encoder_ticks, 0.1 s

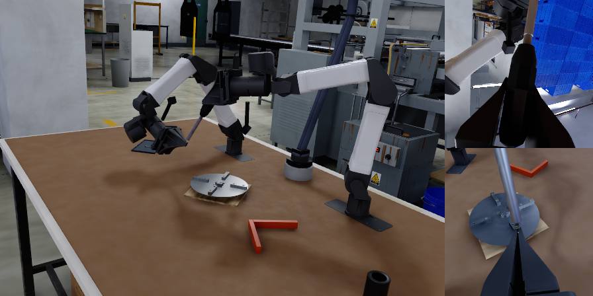R joints -4 31 98 76 25 52, 383 -151 131, -12 92 -38, 97 19 17, 1. L joints 49 -6 112 -8 77 -4, 347 -83 277, 46 -87 -14, 89 46 3, 29. Camera 1032 922 531, -57 -76 -31, -81 58 6
2006,2403,3161,2909,2328,2643,1,2604,1984,3322,1959,2922,2008,29

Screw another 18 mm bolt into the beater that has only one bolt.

2002,2409,3153,2927,2321,2623,0,2604,1984,3322,1959,2922,2008,18
